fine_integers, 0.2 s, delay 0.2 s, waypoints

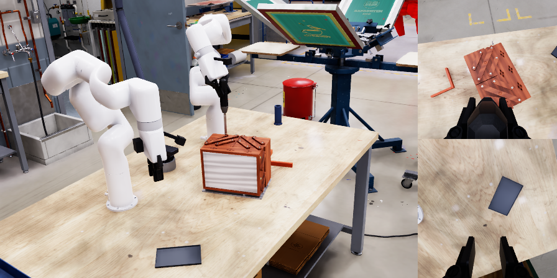R 400 -450 289, 0 0 -100, 88 -47 0, 34. L 303 69 399, 53 -9 -84, -15 -99 1, 32. Camera 1299 -1315 907, -57 73 -39, 80 59 -7
40023,-44993,28866,26900,16226,-27,3447,30307,6857,39912,29628,-2273,8580,3177

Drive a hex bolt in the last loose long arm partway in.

40107,-44909,28866,26916,16242,61,3447,30353,6843,39881,29642,-2271,8583,0
